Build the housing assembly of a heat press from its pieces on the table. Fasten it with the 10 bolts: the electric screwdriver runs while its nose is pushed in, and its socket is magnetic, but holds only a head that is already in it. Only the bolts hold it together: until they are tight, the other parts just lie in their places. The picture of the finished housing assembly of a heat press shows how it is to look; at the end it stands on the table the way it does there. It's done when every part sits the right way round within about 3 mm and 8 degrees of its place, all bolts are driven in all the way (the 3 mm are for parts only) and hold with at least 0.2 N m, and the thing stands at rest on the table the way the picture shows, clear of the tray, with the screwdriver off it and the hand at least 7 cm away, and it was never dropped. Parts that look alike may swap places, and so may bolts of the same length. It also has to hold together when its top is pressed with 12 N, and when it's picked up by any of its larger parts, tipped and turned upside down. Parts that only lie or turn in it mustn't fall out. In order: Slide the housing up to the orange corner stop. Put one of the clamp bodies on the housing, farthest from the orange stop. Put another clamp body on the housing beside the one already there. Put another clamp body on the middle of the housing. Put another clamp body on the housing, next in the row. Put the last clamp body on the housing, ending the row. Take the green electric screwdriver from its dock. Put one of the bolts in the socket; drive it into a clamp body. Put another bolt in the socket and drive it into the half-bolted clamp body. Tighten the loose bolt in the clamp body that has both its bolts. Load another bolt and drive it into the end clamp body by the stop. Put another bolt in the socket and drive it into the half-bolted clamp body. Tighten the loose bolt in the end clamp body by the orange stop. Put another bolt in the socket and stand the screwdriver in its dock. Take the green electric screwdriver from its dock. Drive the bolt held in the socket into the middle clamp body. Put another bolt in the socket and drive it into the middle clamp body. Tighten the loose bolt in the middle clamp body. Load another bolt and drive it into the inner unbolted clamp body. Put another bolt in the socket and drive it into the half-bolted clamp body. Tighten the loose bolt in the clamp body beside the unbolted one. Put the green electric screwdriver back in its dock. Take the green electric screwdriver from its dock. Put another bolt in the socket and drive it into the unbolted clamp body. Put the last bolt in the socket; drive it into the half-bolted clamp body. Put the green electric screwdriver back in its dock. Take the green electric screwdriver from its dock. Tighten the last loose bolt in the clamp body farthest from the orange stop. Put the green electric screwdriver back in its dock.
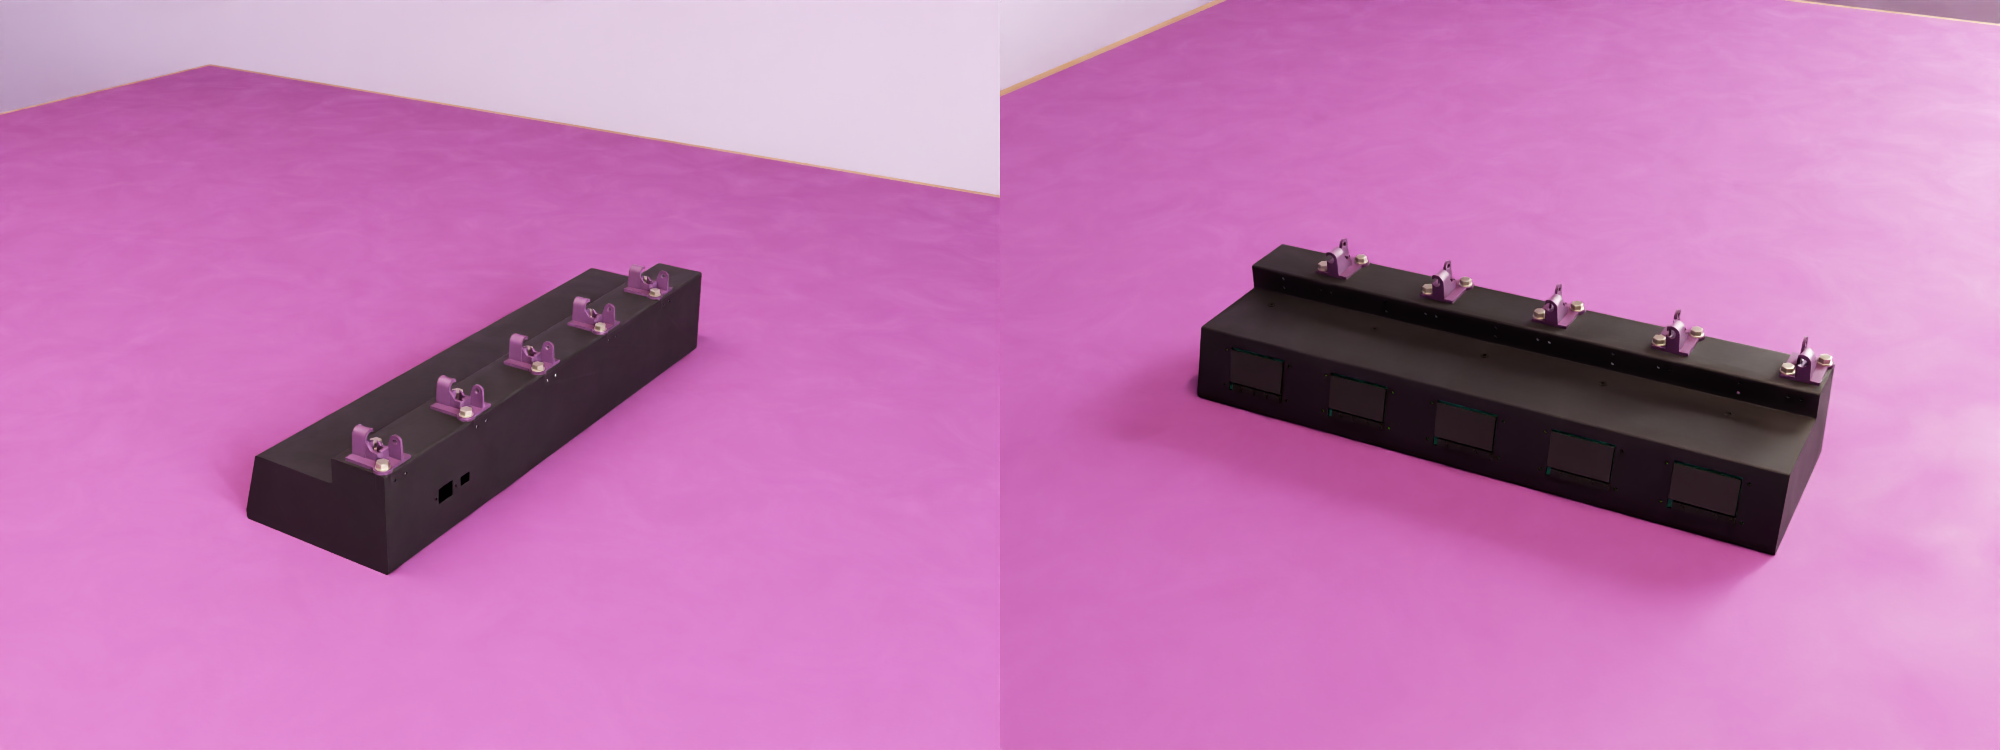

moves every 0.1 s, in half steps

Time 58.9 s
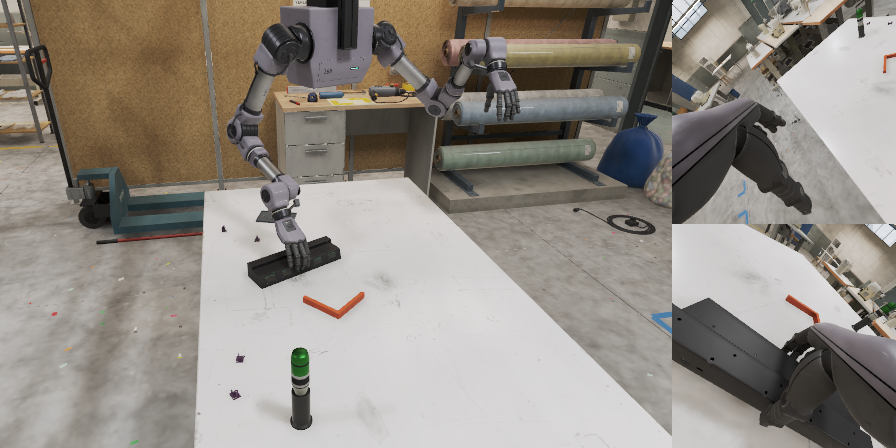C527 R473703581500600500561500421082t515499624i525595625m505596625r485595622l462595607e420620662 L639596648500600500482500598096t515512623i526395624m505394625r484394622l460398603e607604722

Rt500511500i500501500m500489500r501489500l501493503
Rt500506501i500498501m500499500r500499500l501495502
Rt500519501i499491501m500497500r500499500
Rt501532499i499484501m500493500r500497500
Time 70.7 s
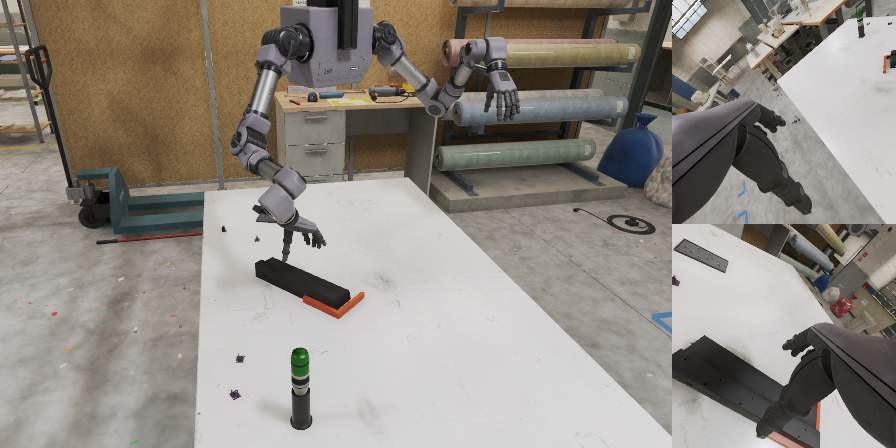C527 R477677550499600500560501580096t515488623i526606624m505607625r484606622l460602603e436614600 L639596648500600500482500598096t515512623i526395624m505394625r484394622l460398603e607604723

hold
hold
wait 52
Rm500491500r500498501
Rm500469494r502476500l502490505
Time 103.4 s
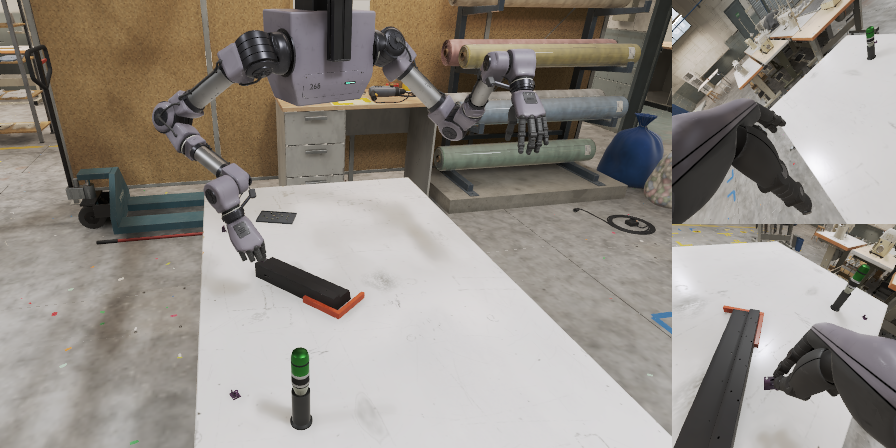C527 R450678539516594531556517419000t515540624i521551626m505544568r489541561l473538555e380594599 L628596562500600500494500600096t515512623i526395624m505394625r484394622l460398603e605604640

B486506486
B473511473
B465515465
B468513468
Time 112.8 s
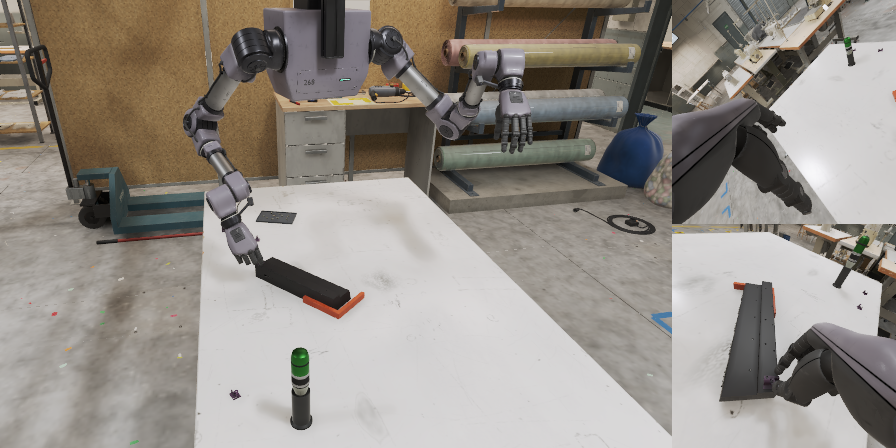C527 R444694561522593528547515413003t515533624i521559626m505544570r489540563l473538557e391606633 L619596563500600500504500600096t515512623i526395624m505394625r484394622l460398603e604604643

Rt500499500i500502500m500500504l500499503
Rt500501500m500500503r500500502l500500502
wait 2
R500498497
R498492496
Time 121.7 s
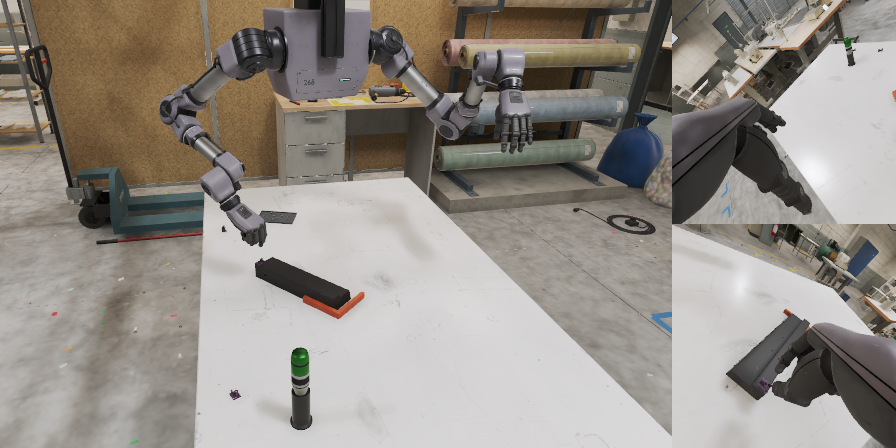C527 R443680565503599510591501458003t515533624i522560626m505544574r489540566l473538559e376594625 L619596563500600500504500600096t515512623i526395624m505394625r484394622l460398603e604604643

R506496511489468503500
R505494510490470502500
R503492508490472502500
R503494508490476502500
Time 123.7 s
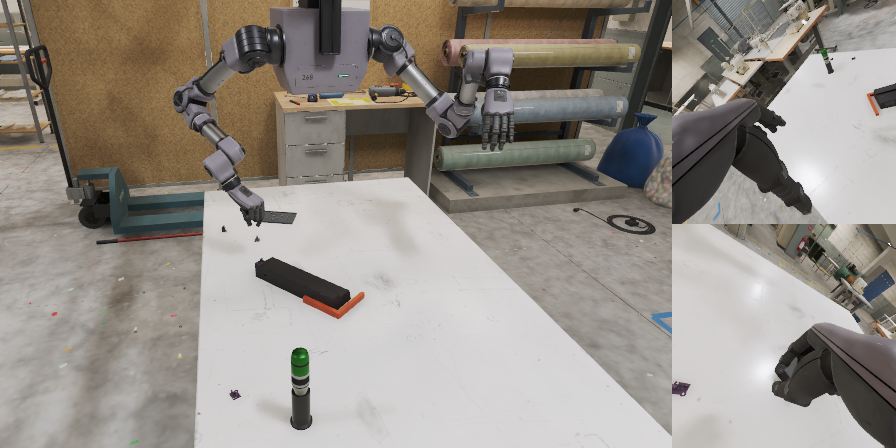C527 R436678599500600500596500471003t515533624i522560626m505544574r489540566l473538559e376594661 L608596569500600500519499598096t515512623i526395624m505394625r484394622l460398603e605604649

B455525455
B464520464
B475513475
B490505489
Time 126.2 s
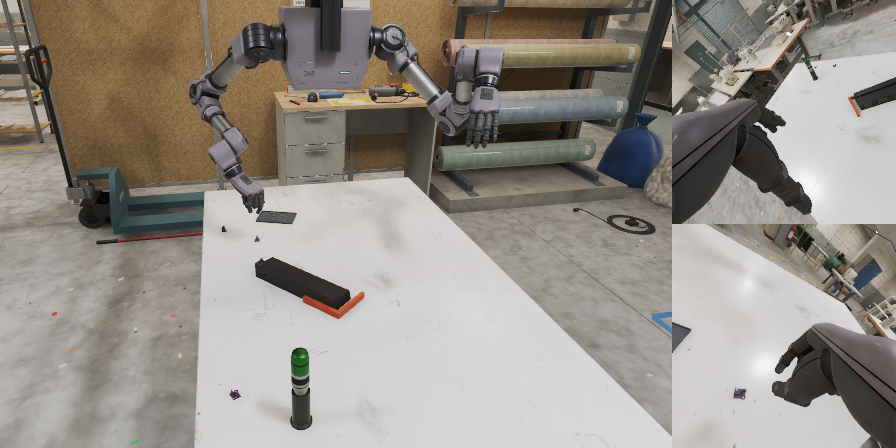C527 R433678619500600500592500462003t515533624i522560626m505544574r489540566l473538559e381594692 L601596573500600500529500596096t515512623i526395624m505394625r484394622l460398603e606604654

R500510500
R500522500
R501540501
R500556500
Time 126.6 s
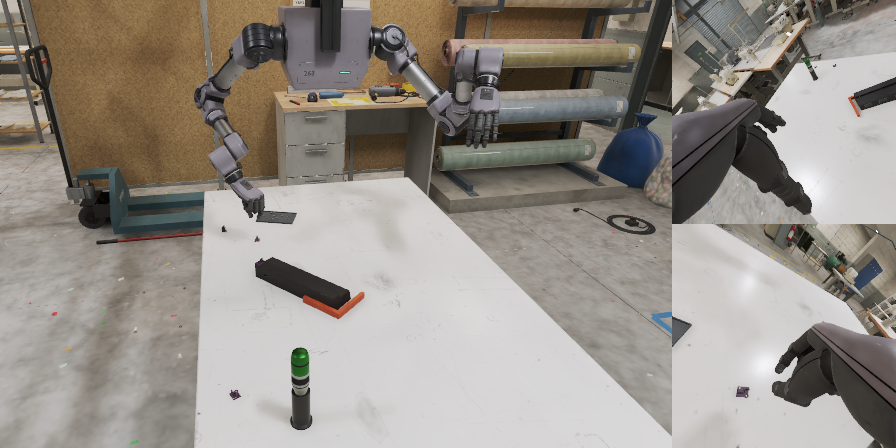C527 R433685619500600500592500462003t515533624i522560626m505544574r489540566l473538559e385598693 L601596573500600500529500596096t515512623i526395624m505394625r484394622l460398603e606604654

R501568501500502500500
R501570501
R501554501
R500534497
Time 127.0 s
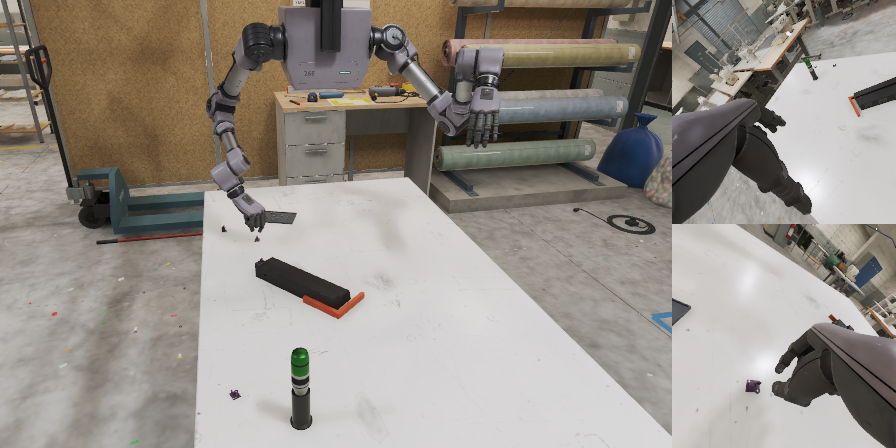C527 R434698620500600500592500461003t515533624i522560626m505544574r489540566l473538559e395606693 L601596573501600500529500596096t515512623i526395624m505394625r484394622l460398603e606604654

R499516499
hold
hold
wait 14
R500502500
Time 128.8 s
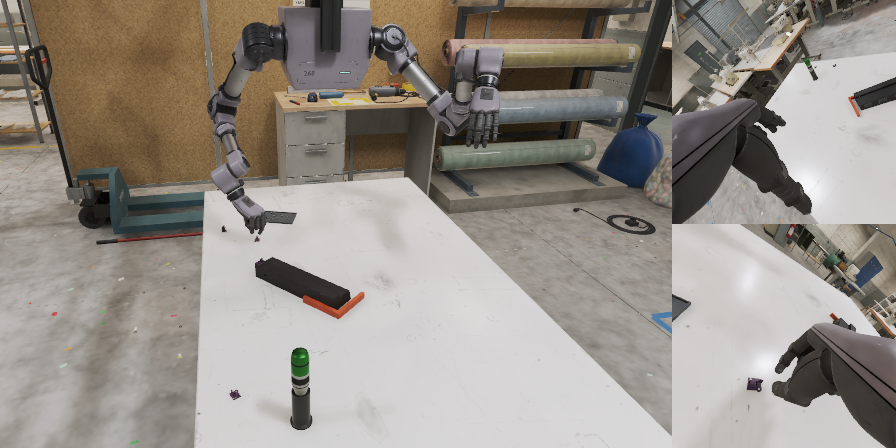C527 R433699619500600500592500461003t515533624i522560626m505544574r489540566l473538559e396607693 L601596573500600500529500596096t515512623i526395624m505394625r484394622l460398603e606604654

R502506504
R500514508500502500500
R501522514
R502528515
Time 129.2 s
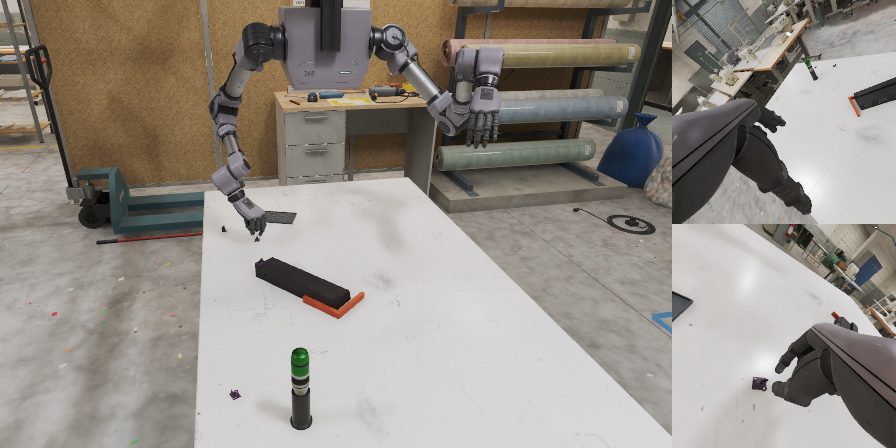C527 R433702621500600500592500460003t515533624i522560626m505544574r489540566l473538559e398608694 L601596573500600500529500596096t515512623i526395624m505394625r484394622l460398603e606604654

R505526512
R503520506
R501514501
R501510499
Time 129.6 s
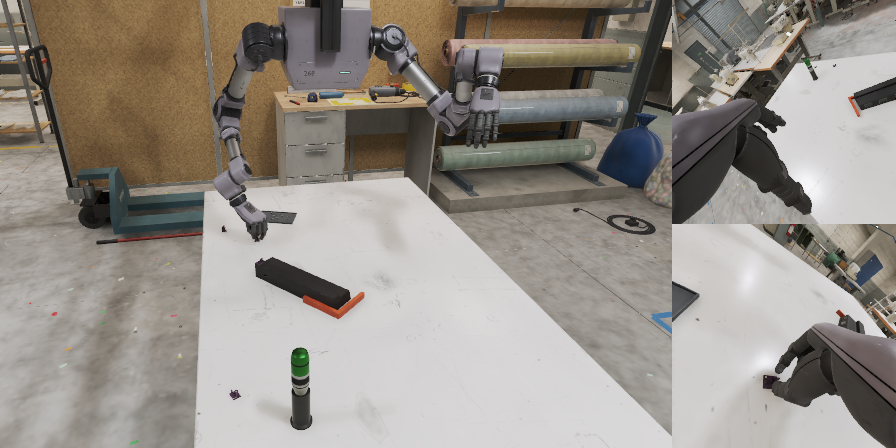C527 R434707623500600500592500460003t515533624i522560626m505544574r489540566l473538559e401610694 L601596573500600500529500596096t515512623i526395624m505394625r484394622l460398603e606604654

hold
R500502500
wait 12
Ri500499500
Rt500503500i500495500
Rt500504500i499494500
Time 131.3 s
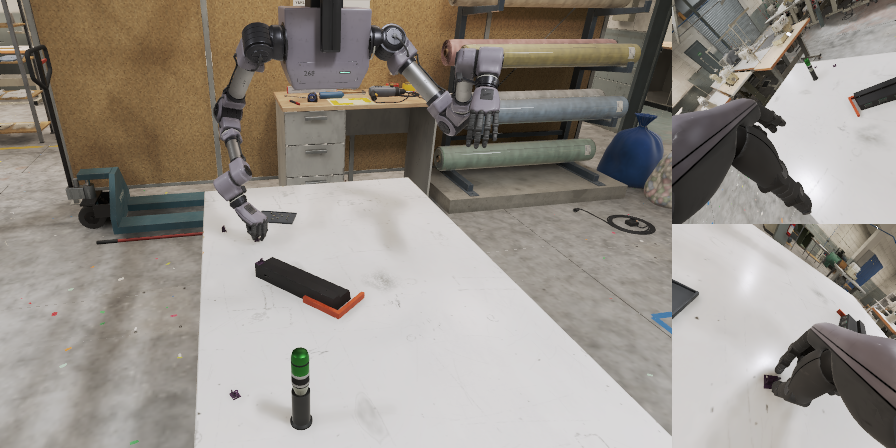C527 R434707623500600500592500460002t515534624i521558626m505544574r489540566l473538559e402611694 L601596573500600500529500596096t515512623i526395624m505394625r484394622l460398603e606604654

Rt500504500i499494499
Rt500504500i499494499
Rt500501500i500497500
Rt501504498i500495498m500500499r500500499l500500499
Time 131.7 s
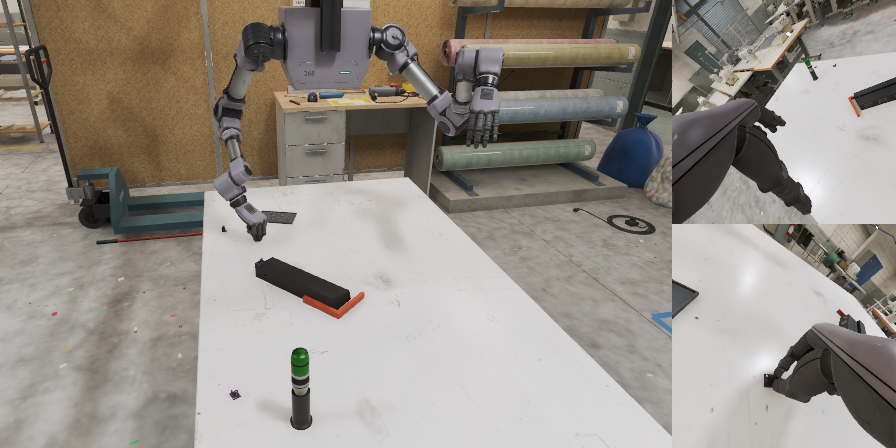C527 R434707623500600500592500460000t515537625i521553626m505544574r489540566l473538559e402611694 L601596573500600500529500596096t515512623i526395624m505394625r484394622l460398603e606604654

Rm500500497r500500497l500500498
Rt501506499i500494498l500500497
R500498500m500500497r500500497
R500494500m500500497r500501498l500501498
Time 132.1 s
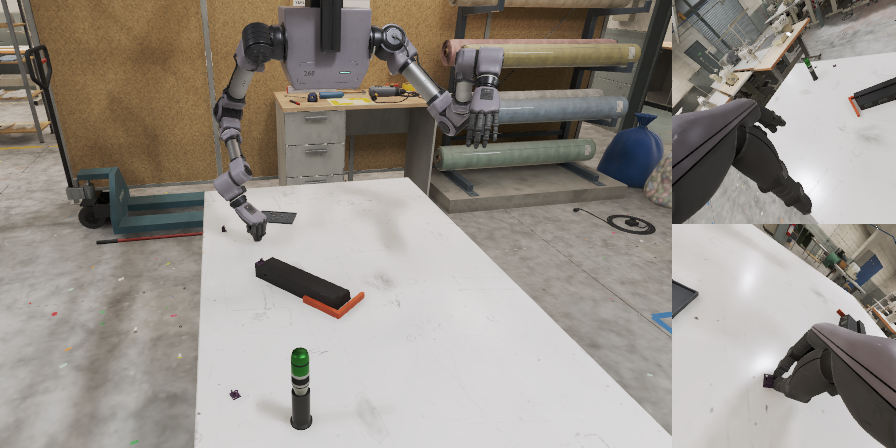C527 R434707623500600500592500460000t515539624i521552626m505544571r489540563l473538556e401610694 L601596573500600500529500596096t515512623i526395624m505394625r484394622l460398603e606604654

R499492501t501503499r500501498
R497488500499500499500
R499484499
R500482500
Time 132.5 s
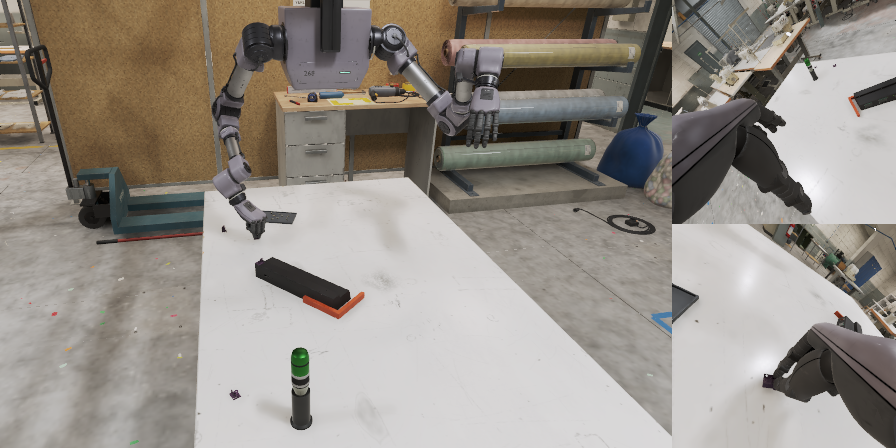C527 R434704623500600500592500460000t515539624i521551626m505544568r488541561l473539555e399609694 L601596573500600500529500596096t515512623i526395624m505394625r484394622l460398603e606604654

R500480500
R500480500t501504499
R499484499
R500490500
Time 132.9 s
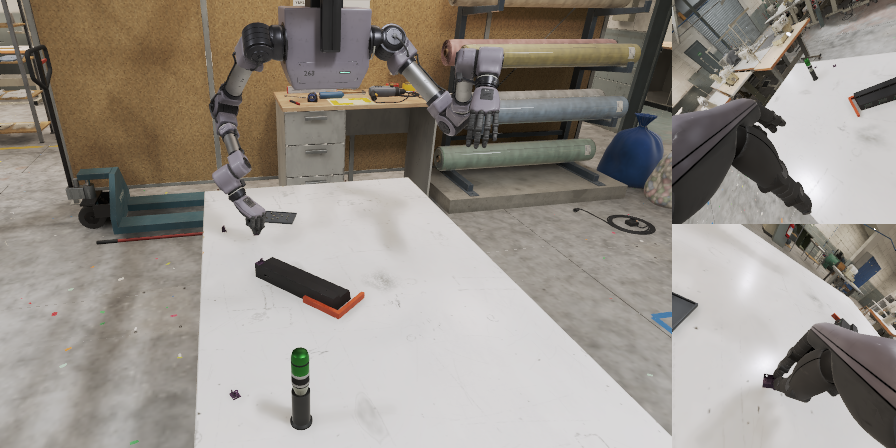C527 R434700623500600500592500460000t515539624i521551626m505544568r488541561l473539555e397607695 L601596573500600500529500596096t515512623i526395624m505394625r484394622l460398603e606604654

hold
R501498501
R500498500
hold
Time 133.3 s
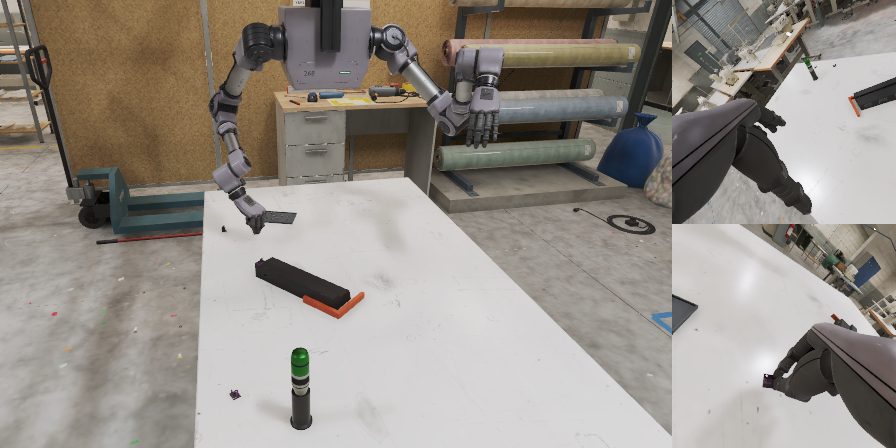C527 R434700623500600500592500460000t515539624i521551626m505544568r488541561l473539555e397606695 L601596573500600500529500596096t515512623i526395624m505394625r484394622l460398603e606604654

hold
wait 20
R501492493500502500500
R502480483501506501500
R505464467501510501500
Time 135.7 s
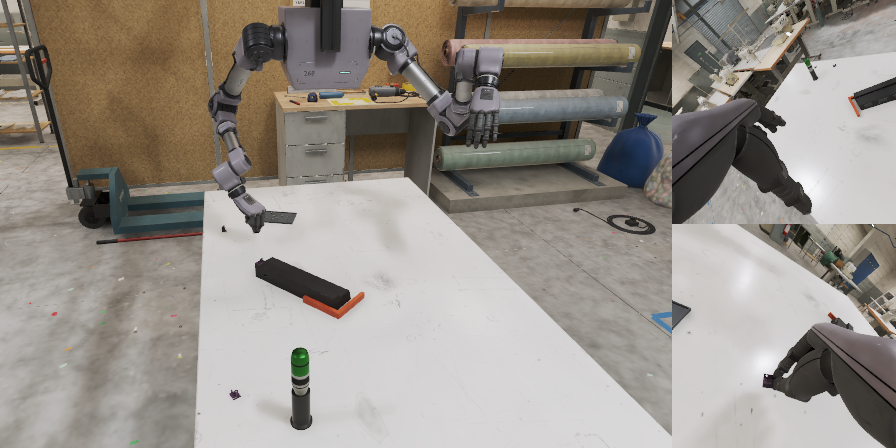C527 R434697620500600501591500458000t515539624i521551626m505544568r488541561l473539555e396606695 L601596573500600500529500596096t515512623i526395624m505394625r484394622l460398603e606604654

R510450456500512503500
R513442444500516503500
R515442435502518504500
R516450423502520504500
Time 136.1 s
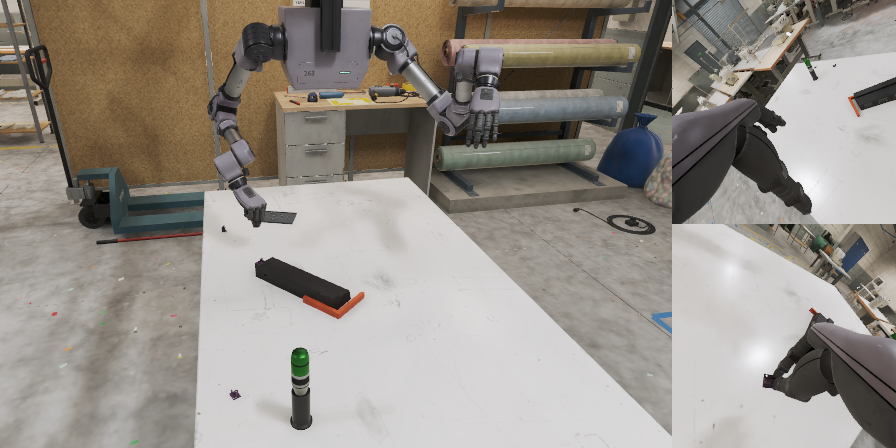C527 R437685608497600501585503447000t515539624i521551626m505544568r488541561l473539555e396608692 L601596573500600500529500596096t515512623i526395624m505394625r484394622l460398603e606604654

R515466414502522504500
R515482409503526503500
R518492403502526504500
R519496398502526504500
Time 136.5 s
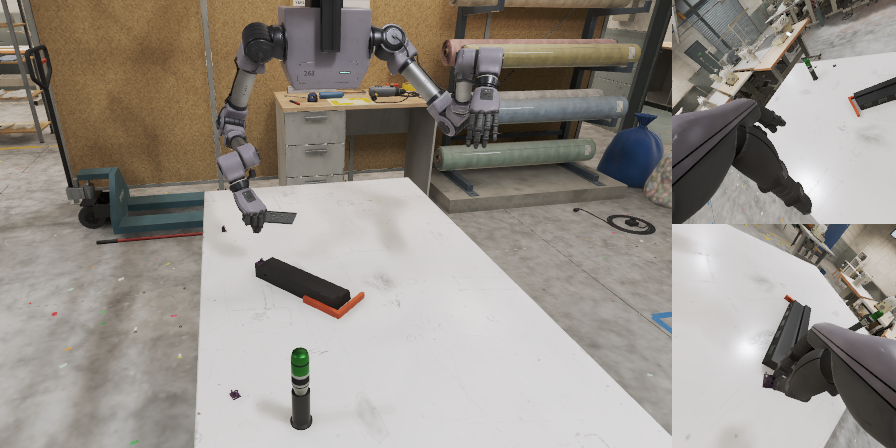C527 R440681587496600504573506432000t515539624i521551626m505544568r488541561l473539555e406619680 L601596573501600500529500596096t515512623i526395624m505394625r484394622l460398603e606604654

R517498400502526504500
R516498401500528506500
R517494410500526506500
R516490417502524504500
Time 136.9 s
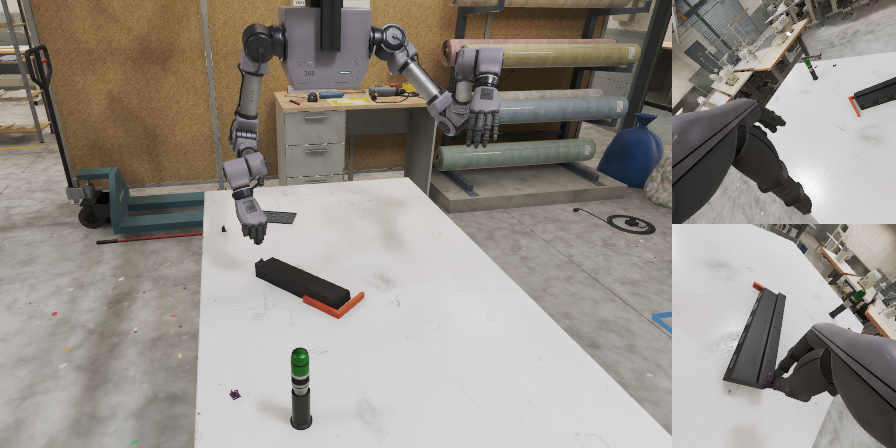C527 R444680567494600507558509419000t515539624i521551626m505544568r488541561l473539555e420628664 L601596573501600500529500596096t515512623i526395624m505394625r484394622l460398603e606604654

R512488422502522504500
R510488439500516503500
R509490463500510503500
R503494484
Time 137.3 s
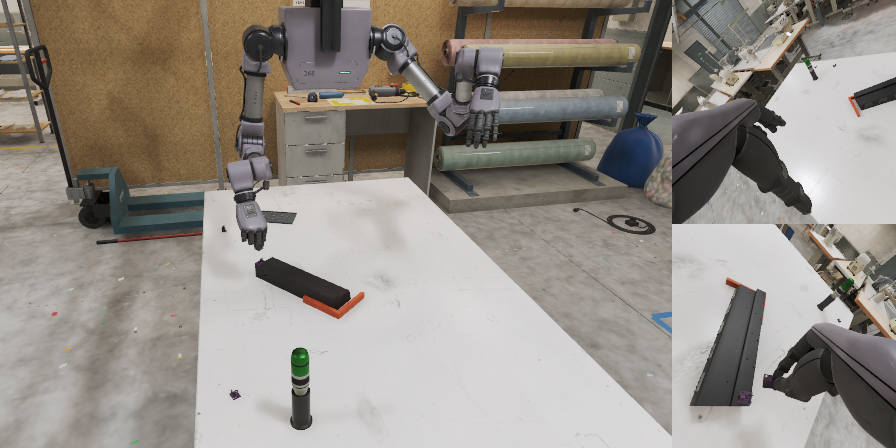C527 R446678556493599509549511413000t515539624i521551626m505544568r488541561l473539555e428630652 L601596573501600500529500596096t515512623i526395624m505394625r484394622l460398603e606604654

R501498496499502501500
hold
hold
hold
hold
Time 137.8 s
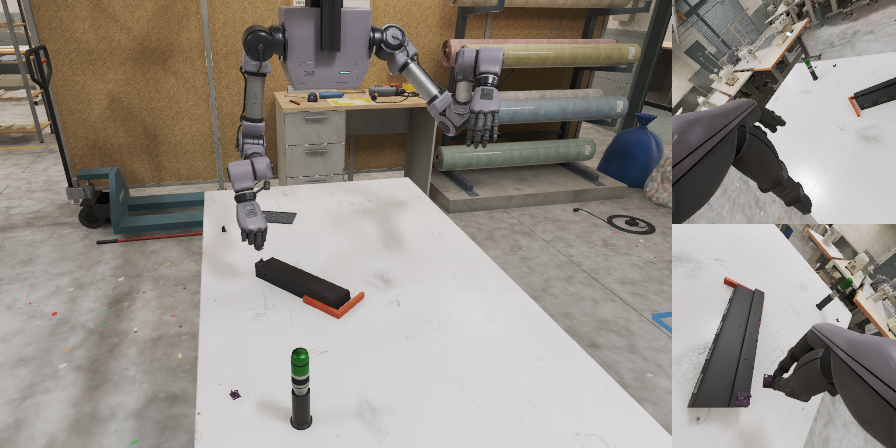C527 R446678555492599508548511413000t515539624i521551626m505544568r488541561l473539555e429630652 L601596573500600500529500596096t515512623i526395624m505394625r484394622l460398603e606604654

hold
B502501503
B507505512
B511508520
B510507517
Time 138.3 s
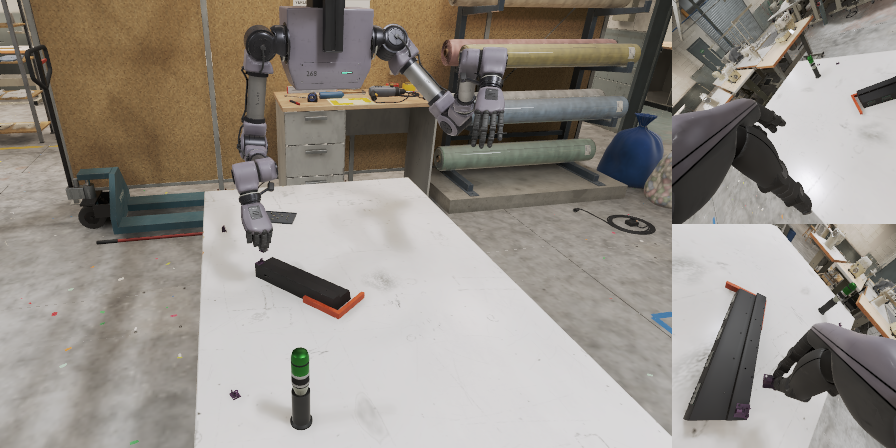C527 R452678552492599508551511415000t515539624i521551626m505544568r488541561l473539555e432630648 L607596575500600500525500597096t515512623i526395624m505394625r484394622l460398603e609604656

R501500499
hold
hold
hold
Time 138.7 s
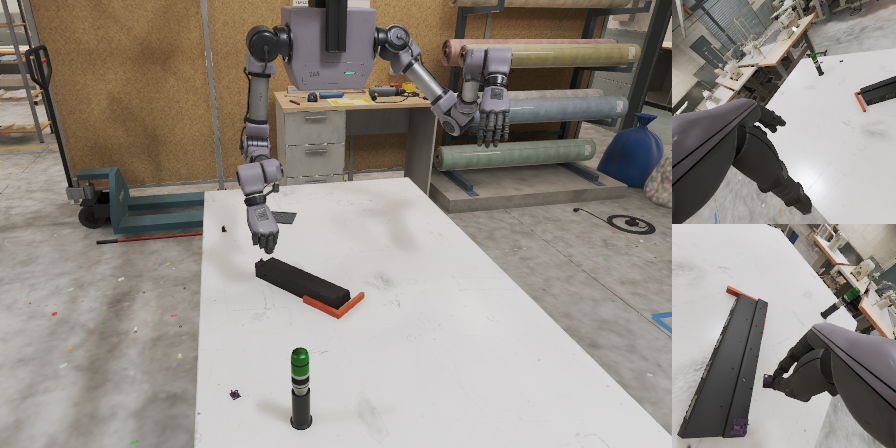C527 R454678551492599508552511415000t515539624i521551626m505544568r488541561l473539555e434630646 L609596575500600500524500597096t515512623i526395624m505394625r484394622l460398603e610604656

hold
hold
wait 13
Ri500497499
hold
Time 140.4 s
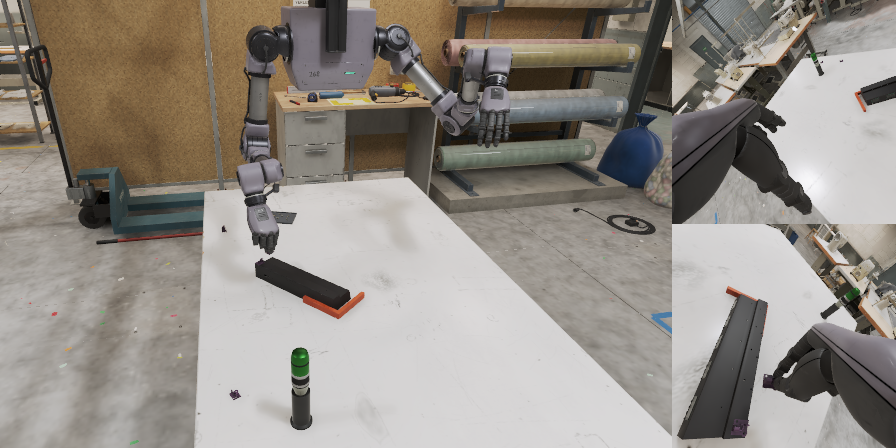C527 R455678550492599508552511415000t515539624i521551626m505544568r488541561l473539555e434630646 L609596575500600500524500597096t515512623i526395624m505394625r484394622l460398603e610604656

hold
hold
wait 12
R500504500
R501512501
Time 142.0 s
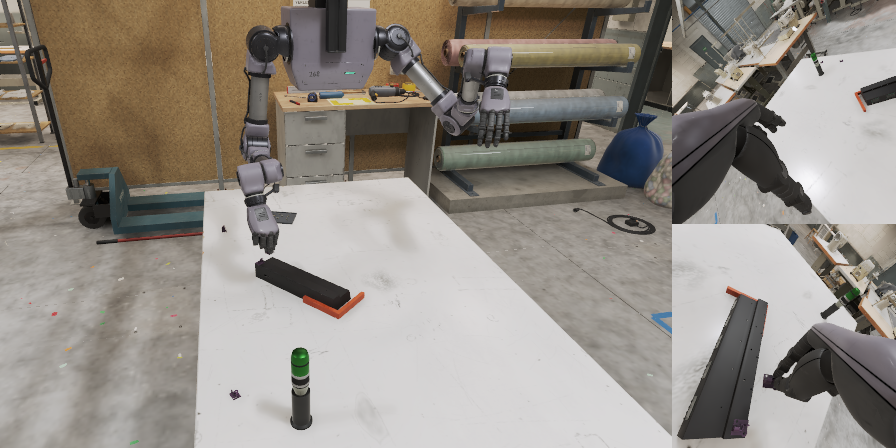C527 R454678550492599508552511415000t515540624i521551626m505544568r488541561l473539555e434630646 L609596575500600500524500597096t515512623i526395624m505394625r484394622l460398603e610604656

R504522504
R507536507500500497500
R509546508498500496500
R509548508
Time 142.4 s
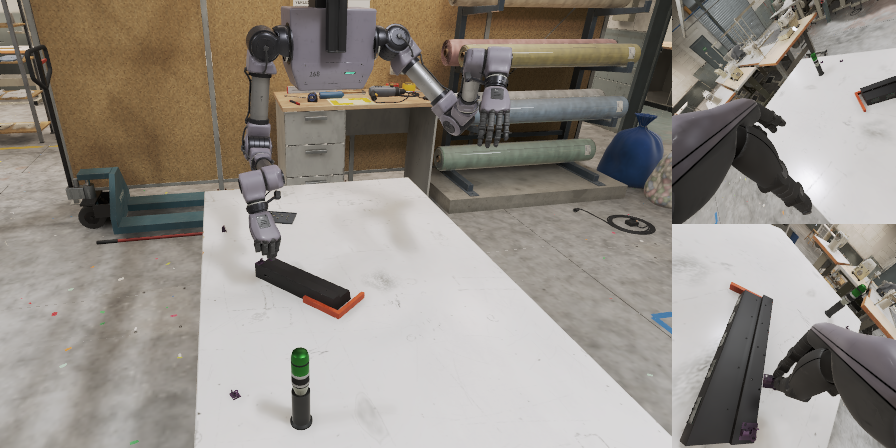C527 R456685552494600507552510415000t515540624i521551626m505544568r488541561l473539555e435630647 L609596575500600500524500597096t515512623i526395624m505394625r484394622l460398603e610604656

R507544507
R506532505499500499500
R503522503
R501514501
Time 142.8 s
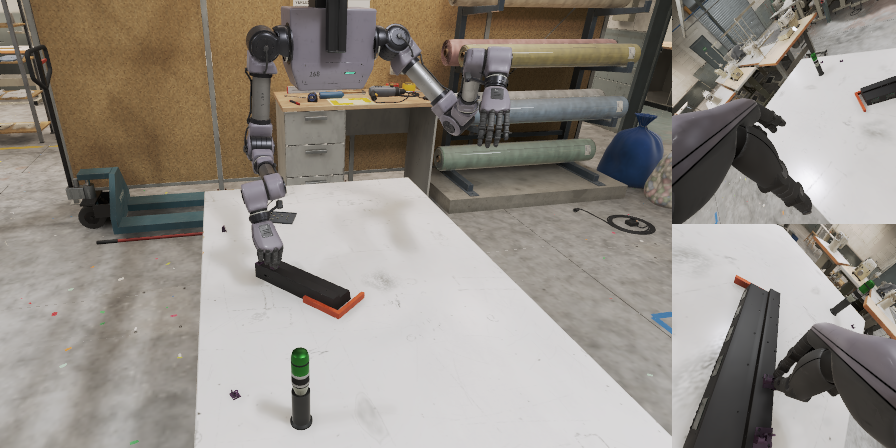C527 R457693553495600507553509415000t515540624i521551626m505544568r488541561l473539555e437631648 L609596575500600500524500597096t515512623i526395624m505394625r484394622l460398603e610604656

R501508499
hold
hold
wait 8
R500502500
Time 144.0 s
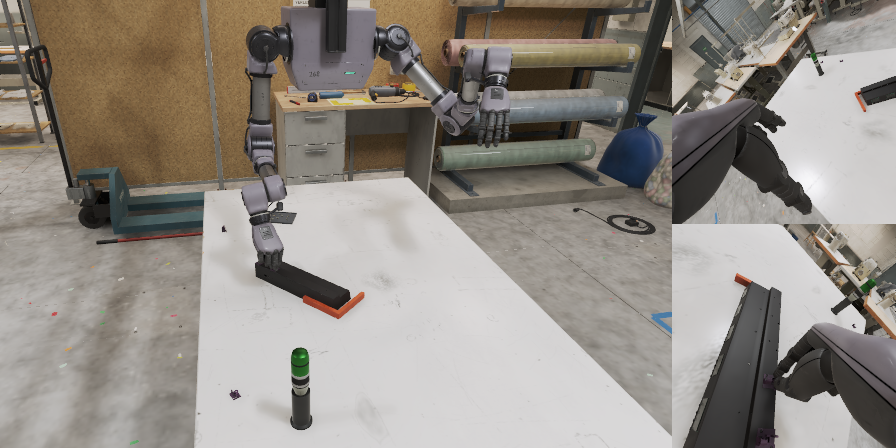C527 R457694553495600507552508415000t515540624i521551626m505544568r488541561l473539555e437631648 L609596575500600500524500597096t515512623i526395624m505394625r484394622l460398603e610604656

hold
R500502500
R499502499
R500500500
hold
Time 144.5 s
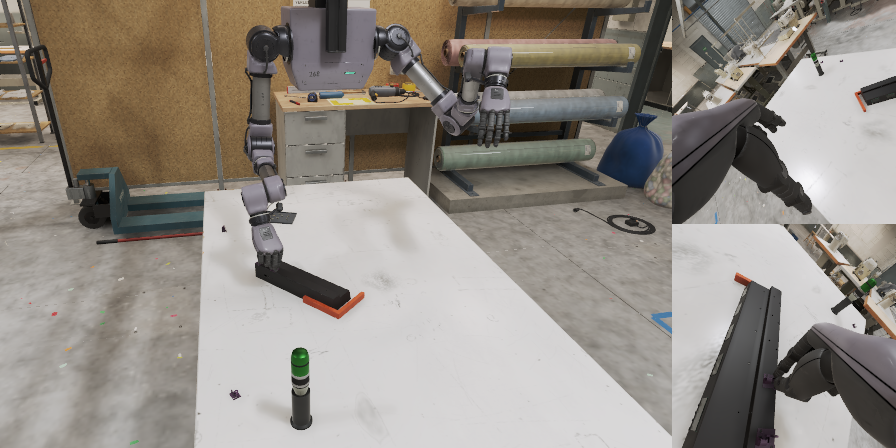C527 R457694552495600507553508415000t515540624i521551626m505544568r488541561l473539555e437631648 L609596575500600500524500597096t515512623i526395624m505394625r484394622l460398603e610604656

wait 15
Rt501503499i500497499
Rt500501500i500499500
Rt500499500i500501500
hold
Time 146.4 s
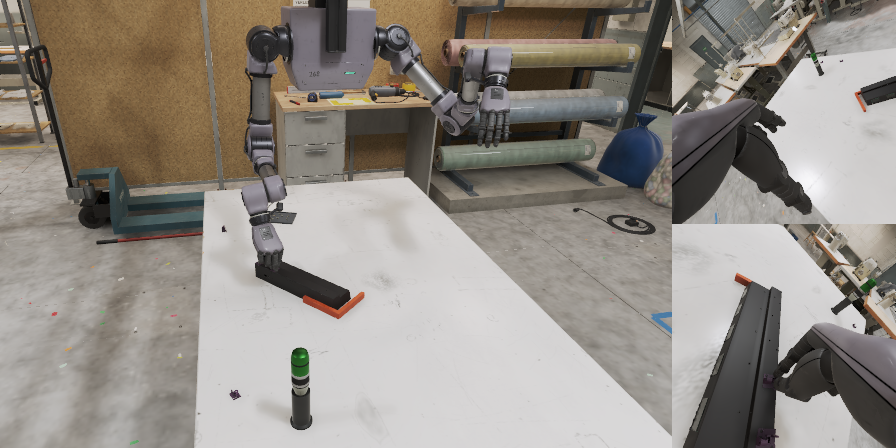C527 R457694553495600507552508415000t514539624i521552626m505544568r488541561l473539555e437631648 L609596575500600500524500597096t515512623i526395624m505394625r484394622l460398603e610604656

Rt500499500i500501500
Rt500499500i500504500
Rt501496500i501509500
Rt501493500i502514500m500500502r500499502l500499502
